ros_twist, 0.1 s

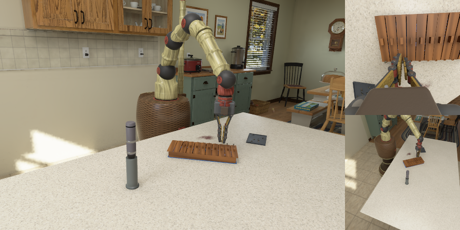R 658 -173 66, 0 0 -100, -78 -62 0, 4. Base. Camera 1307 -1064 474, -72 64 -27, 66 75 2

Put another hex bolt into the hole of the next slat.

twist: {linear: {x: -0.003, y: 0.003, z: -0.005}, angular: {x: -0.01, y: 0.05, z: 0.00}}
gripper: {position: 0.001}
cmd_vel: {linear: {x: 0.000, y: 0.000}, angular: {z: 0.00}}
